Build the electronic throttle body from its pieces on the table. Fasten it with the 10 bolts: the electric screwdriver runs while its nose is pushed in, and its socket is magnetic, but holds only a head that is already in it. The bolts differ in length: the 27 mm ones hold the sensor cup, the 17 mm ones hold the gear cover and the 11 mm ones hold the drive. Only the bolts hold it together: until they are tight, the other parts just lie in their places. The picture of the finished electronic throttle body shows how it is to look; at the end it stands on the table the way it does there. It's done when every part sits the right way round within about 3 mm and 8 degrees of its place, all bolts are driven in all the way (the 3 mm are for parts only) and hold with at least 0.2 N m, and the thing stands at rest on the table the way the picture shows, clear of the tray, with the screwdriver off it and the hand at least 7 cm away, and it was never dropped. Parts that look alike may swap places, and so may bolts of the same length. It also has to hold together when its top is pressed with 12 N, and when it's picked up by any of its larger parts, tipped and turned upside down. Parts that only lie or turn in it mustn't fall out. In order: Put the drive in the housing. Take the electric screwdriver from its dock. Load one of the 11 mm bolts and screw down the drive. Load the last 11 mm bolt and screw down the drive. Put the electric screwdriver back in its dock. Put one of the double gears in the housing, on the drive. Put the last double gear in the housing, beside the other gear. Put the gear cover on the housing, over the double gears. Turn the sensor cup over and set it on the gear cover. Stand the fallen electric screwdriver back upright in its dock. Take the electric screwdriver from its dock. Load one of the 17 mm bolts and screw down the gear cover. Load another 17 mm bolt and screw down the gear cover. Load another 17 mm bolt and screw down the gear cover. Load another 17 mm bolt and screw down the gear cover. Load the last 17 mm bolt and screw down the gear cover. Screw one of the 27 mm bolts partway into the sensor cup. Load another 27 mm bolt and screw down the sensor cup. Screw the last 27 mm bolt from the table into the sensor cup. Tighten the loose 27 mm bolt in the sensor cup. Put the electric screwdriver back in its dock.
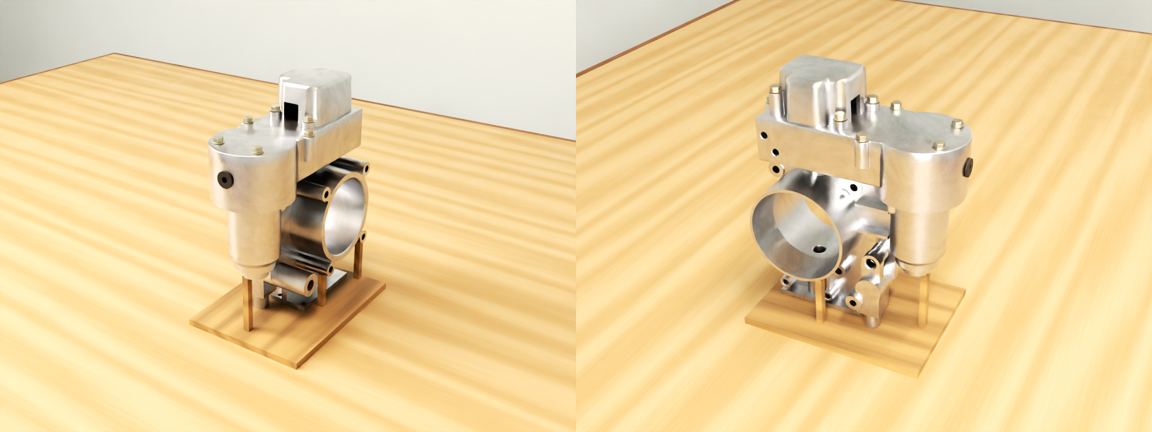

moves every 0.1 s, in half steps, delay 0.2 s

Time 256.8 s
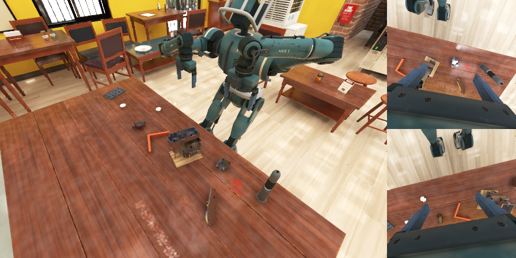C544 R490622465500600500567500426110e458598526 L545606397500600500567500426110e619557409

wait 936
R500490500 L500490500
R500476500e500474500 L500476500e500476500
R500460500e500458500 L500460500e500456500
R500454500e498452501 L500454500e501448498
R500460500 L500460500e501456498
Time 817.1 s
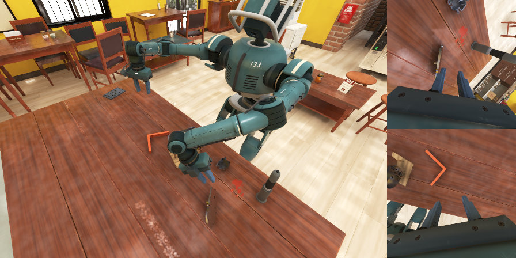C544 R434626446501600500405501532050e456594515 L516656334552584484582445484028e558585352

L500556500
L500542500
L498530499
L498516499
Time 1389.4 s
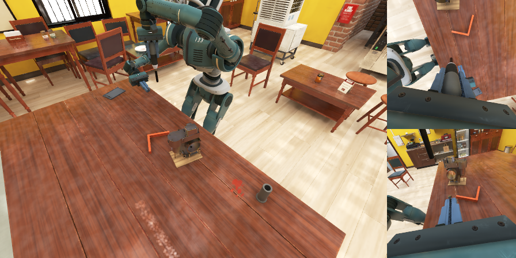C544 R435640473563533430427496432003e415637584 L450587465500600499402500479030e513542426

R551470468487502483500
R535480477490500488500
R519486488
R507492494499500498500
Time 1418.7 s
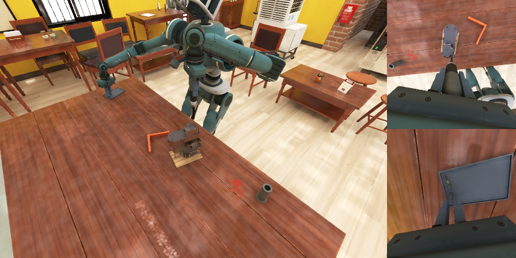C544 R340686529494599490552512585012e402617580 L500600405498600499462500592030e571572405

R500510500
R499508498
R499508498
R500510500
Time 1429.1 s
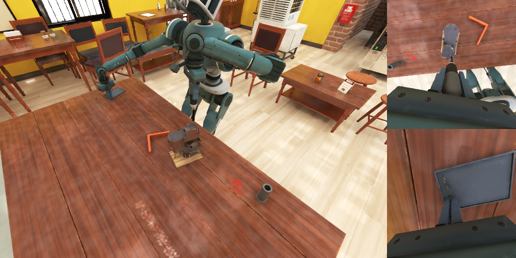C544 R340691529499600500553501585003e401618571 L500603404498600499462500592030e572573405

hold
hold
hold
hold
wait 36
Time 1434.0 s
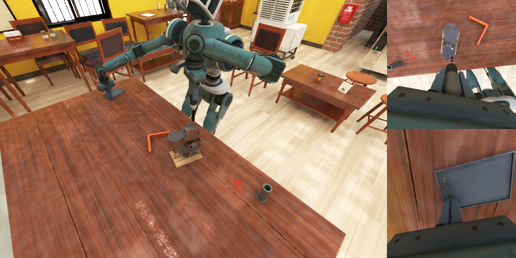C544 R340691529499600500553501585003e401618571 L500604404498600499462500592030e572574405

L500512500
L501510502
L501508502
L501504502
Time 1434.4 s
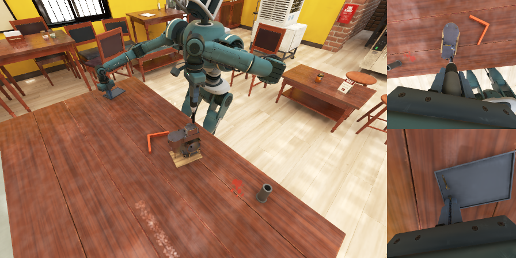C544 R340691529499600500553501585003e401618571 L500607404498600499462500592030e573575405

L500504500
hold
hold
hold
hold
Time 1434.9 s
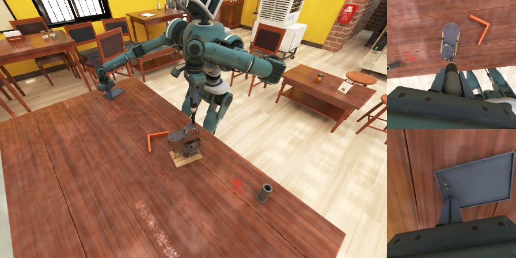C544 R340691529499600499553501585003e401618571 L500608405498600499462500592030e573575405

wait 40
L500504500
L500506500
L500508500
L500508500
L500508500
L502508499
L502508499
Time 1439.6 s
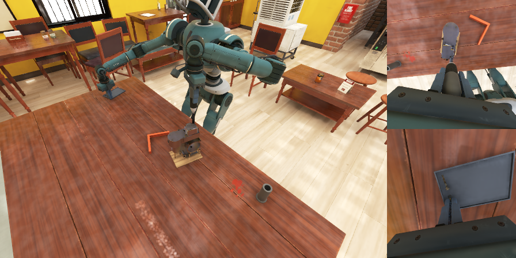C544 R340691529499600499553501585003e401618571 L500608405498600498462501592030e573575405

hold
L500508500
hold
hold
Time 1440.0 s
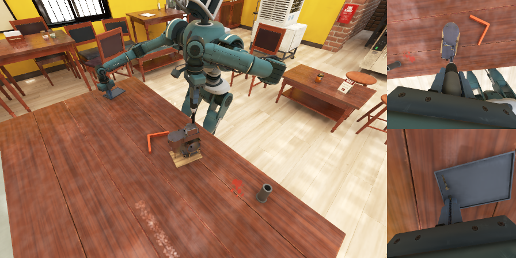C544 R340691529499600499553501585003e401618571 L500609405497600498462500592030e573575405

L502508499
hold
L500508500
L500510500
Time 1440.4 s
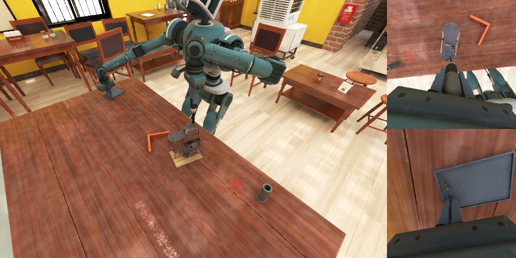C544 R340691529499600499553501585003e401618571 L500609405497600498462500592030e573575405

hold
hold
hold
hold
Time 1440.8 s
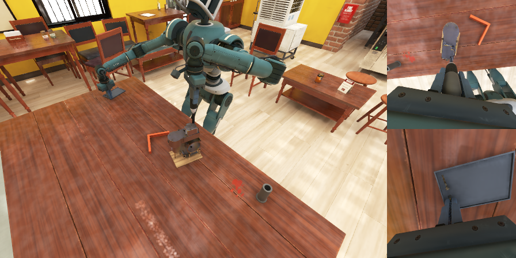C544 R340691529499600499553501585003e401618571 L500609405498600498462501592030e573575405

hold
hold
hold
hold
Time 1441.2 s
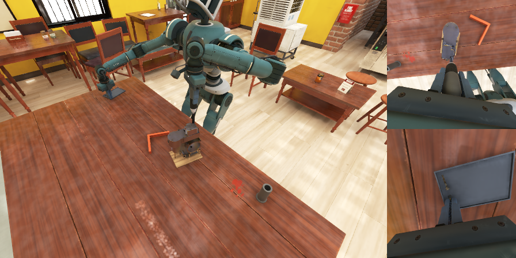C544 R340691529499600499553501585003e401618571 L500609405498600498462501592030e573575405

hold
hold
hold
hold
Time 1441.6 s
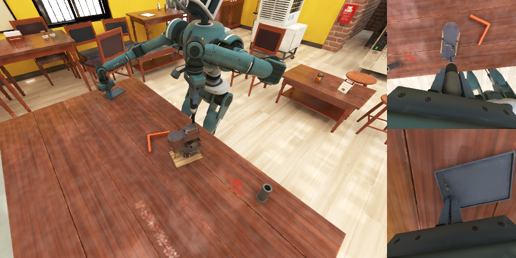C544 R340691529499600499553501585003e401618571 L500609405498600498462501592030e573575405

hold
hold
hold
hold
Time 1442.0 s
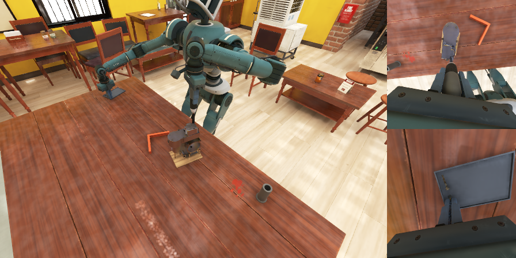C544 R340691529499600499553501585003e401618571 L500609405498600498462500592030e573576405

hold
hold
hold
hold
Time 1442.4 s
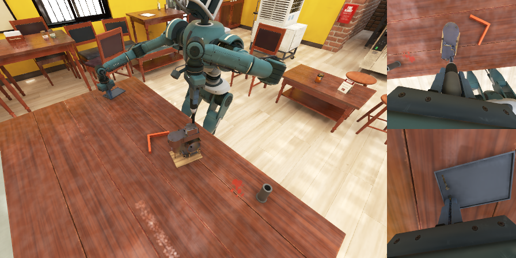C544 R340691529499600499553501585003e401618571 L500609405498600498462500592030e573576405

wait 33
R500496500 L500502500
R500490500 L500500500
R502480499 L500492500
R505470496500496500500 L501482502
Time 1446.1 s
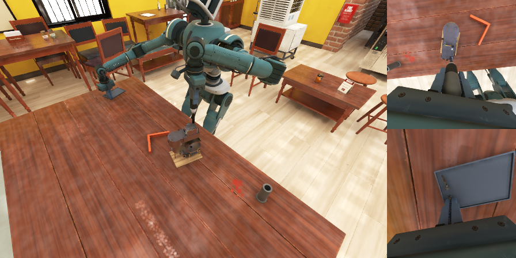C544 R340691529499600500553501585003e401618571 L500609405498600498462500592030e573576405

R516462489495488497500 L499462502500498500500
R529458479490480495500 L494450508500494500500
R546456472485468492500 L483450520500488500500
R560456463480456489500 L474454531500480500500
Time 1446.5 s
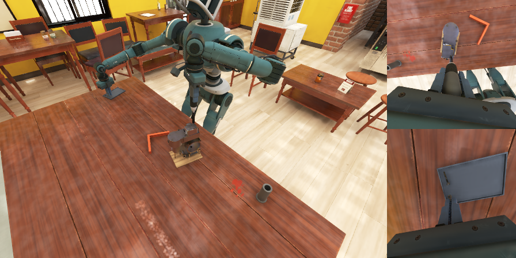C544 R342685528500600498549502587003e401616575 L500606405498600499461500592030e572574404

R574460455473446487500 L464462546500470500500e458464498
R586462445469438486500 L453470558500462500500
R590464444466436489500 L445480569502454499500
R590462444462436491500 L439486575502450499500
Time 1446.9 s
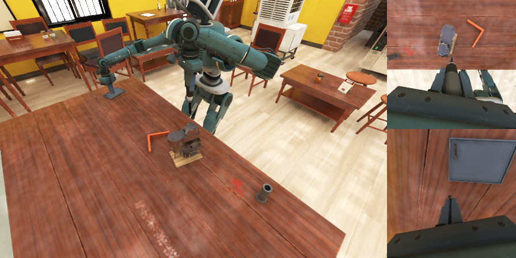C544 R354675520509598485522513597003e402614582 L494596411498600499448500585030e565568404

R590462446458436494500 L436488580502446499500e428456509
R592464445455438497500 L433488583500446500500
R592462445452442502500 L432488581500446500500
R590460446449444505500 L434488578500446500500
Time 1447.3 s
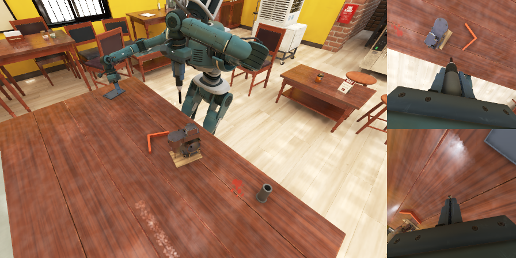C544 R373667508526591468477538590003e403615587 L482593427499600499421500562030e551560405

R592460445446446508500 L434486578500446500500
R594460445444448508500 L434486580501448502500e425454543
R592460443443450511500 L437486577501448502500
R592460443441454513500 L444486571500450500500
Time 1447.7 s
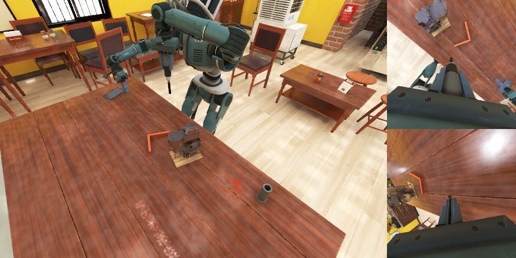C544 R393659497540577451444563554003e406618591 L467590444500600498403501526030e533550411

R594460443440458516500 L451490560500458500500
R595460447441460518500 L459494550500468500500
R591458448437464521500 L472494533501478502500
R587456449435470521500 L483496522501486502500
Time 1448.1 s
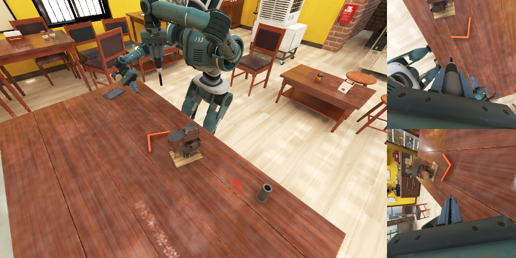C544 R413650485553558438427568502003e409624590 L455588459501600498400501491030e518543421

R588458451433474522500 L493498511
R586458451434478524500 L497498503500498500500
R578458454438482523500
R569460459444486521500
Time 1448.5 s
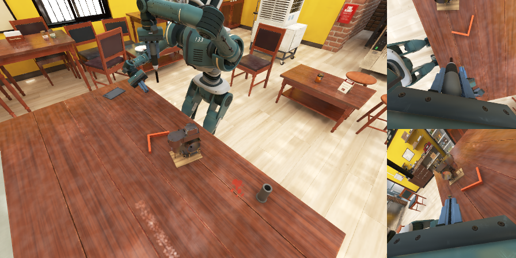C544 R432641474561535429422545456003e414634585 L451587465500600499402500479030e514541425

R557466468455490518500
R543472477466492512500
R526482484479494508500
R512488492489496503500
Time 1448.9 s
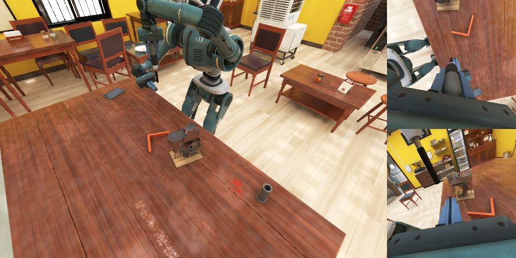C544 R447633465565515426424510436003e421644578 L450587464500600499402500479030e514541426

R504494499
R502498499500500500500
hold
R500500500
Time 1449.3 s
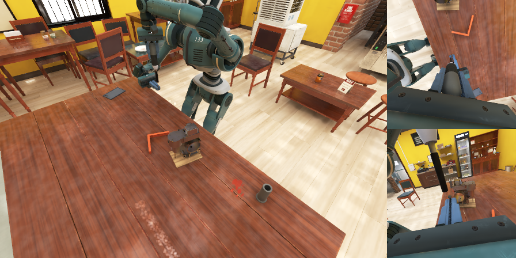C544 R451630463567509426426500433003e423647575 L450587464500600499402500479030e514541425

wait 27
R501498502
R500494506
R498490509
R498490507
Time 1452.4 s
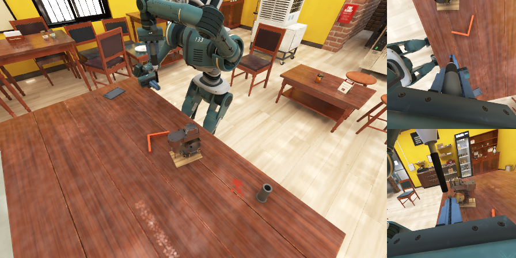C544 R451630463567510426426501433003e423646575 L450587464500600499402500479030e514541425

R500490506
R500490506
R501490504
R500492500
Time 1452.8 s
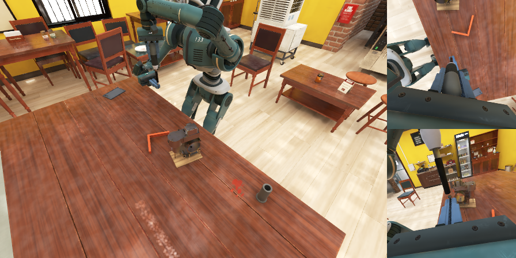C544 R451628464567510426426501433003e422646576 L450587464500600499402500479030e514541425

R501494498
R501496498
R502496499
R503496503
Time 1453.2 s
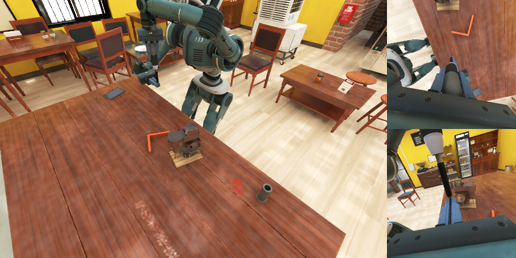C544 R451626464567510426426501433003e421645576 L450587464500600499402500479030e514541425

R499496504
hold
R496498499
R497496497 L500502500500504500500
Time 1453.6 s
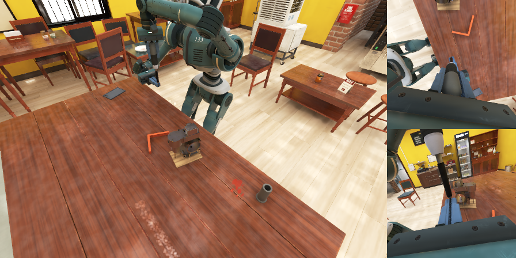C544 R451626465567510426426501433003e421645576 L450587465501600499402500479030e514541426

R501496496 L500502500500520500500
L500502500499538498500
L500502500500558500500
R501500502 L498498501501572502500
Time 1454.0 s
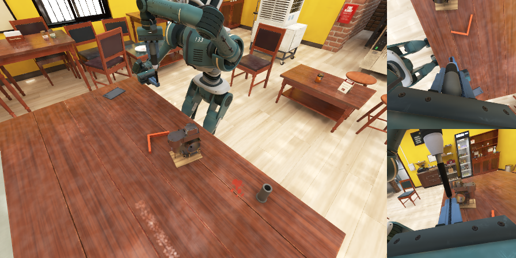C544 R451626464567510426426501433003e421645576 L450587464500600499401500485030e514541425

L498498501500584500500
L498498501500592500500
L498498501500594500500
L498498501500590500500
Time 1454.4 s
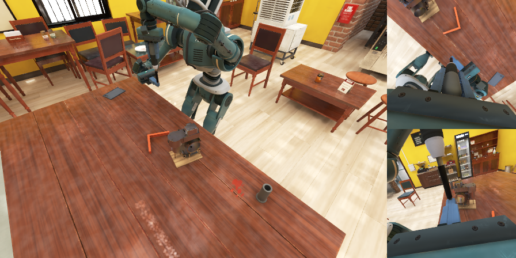C544 R451625464567510426426500433000e421645576 L450587464500600499406500535030e512545423

L499498502500584500500
L499498502500566500500
R501500502 L500500500500536500500
hold
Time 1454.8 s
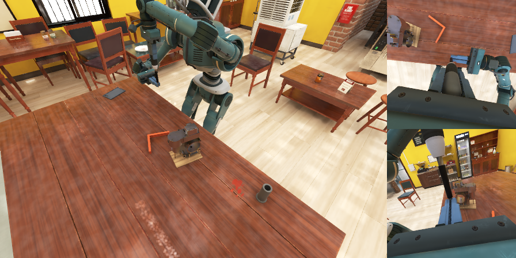C544 R451625464567510426426501433003e421645576 L450587465499600499448500585030e509551421

hold
hold
Re490492503 Le491514498
hold
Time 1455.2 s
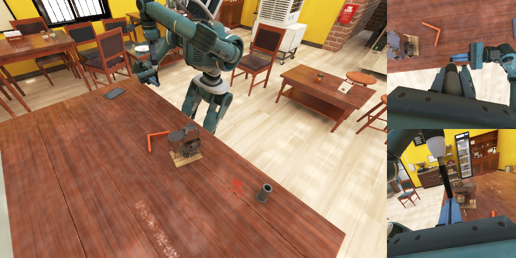C544 R451625465567510426426501433003e421645576 L450587465499600499462500593030e508552421

hold
hold
R500500500 L501498502
hold
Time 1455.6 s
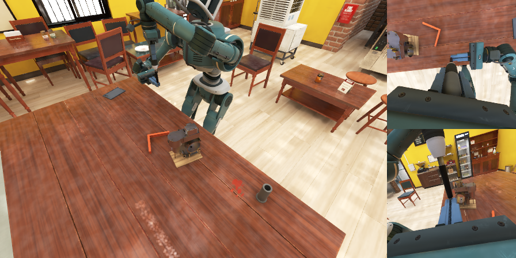C544 R451625465567510426426500433003e420644576 L450587465499600500462500593030e507554420

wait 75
R500500500500500500514
R500500500500500500504
R500500500500500500503
hold
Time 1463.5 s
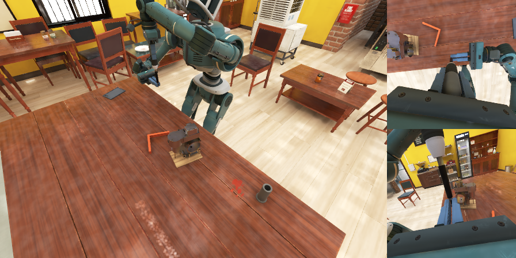C544 R451625465567510426426501433009e420644576 L450587465499600499462500593030e507554420

R500500500500500500503
hold
hold
R497500503
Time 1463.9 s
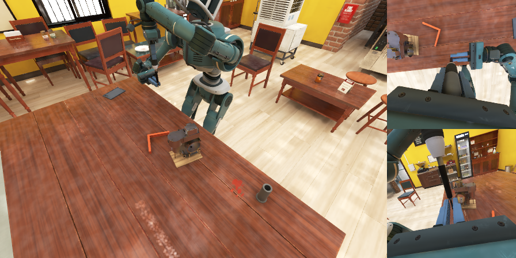C544 R451625465567510426426501433009e420644576 L450587465499600499462500593030e507554420

R492498509
R484498517 L504498493
R478500525501500502500 L508500485e517492493
R466504533502500506500 L516500468e533486486
R453508539505500509500 L526498453e548484479
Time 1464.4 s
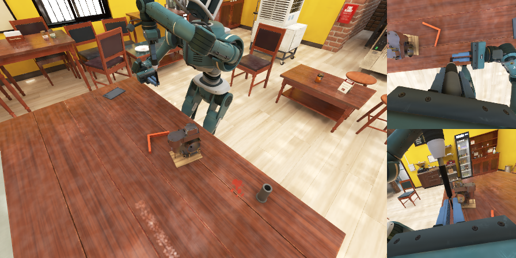C544 R449625466567510426426501433009e420643578 L450587464499600499462500593030e508554420

R440518543508500514500 L536500437e565486472
R432524545510500520500 L542502425
R426534545511500524500 L546502415
R419542545514500527500 L546504411
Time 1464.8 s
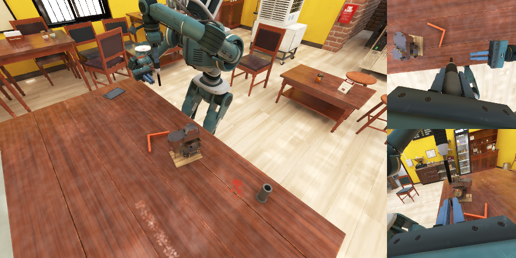C544 R439627475566517426426498433009e418638586 L455588455499600500462500593030e518551416

R416546546517500530500 L546504409
R414546547517500530505 L546502409498500501500e574506482
R414548547517500530500 L550502408
R412548549517498530500 L552498409e569512488
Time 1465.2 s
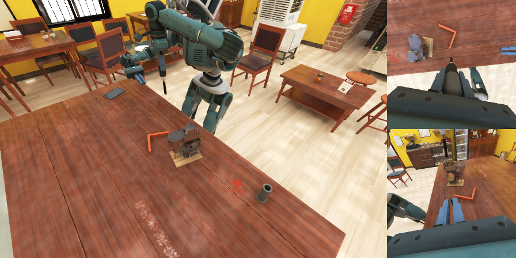C544 R422635484560537429427490433009e415630593 L465589436499600500462500593030e532556408

R414544547517498530500 L550500408
R413542545519498528500 L546500409
R412544547519496528500 L545504412
R410544548519496530503 L545504413e546506501
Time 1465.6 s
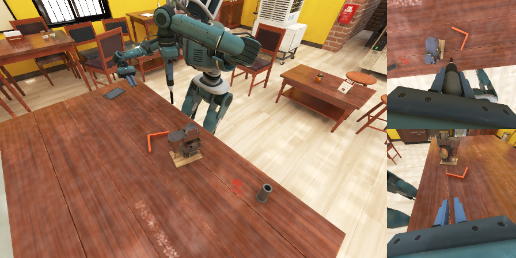C544 R404645495550558436430483430014e412624596 L475589416498600499462500593030e547558405

R412544549519496530500 L544508422
R412542549519496528500 L538514432
R410542550519496528500 L530526447e527516498
R410544548521494527503 L522534462
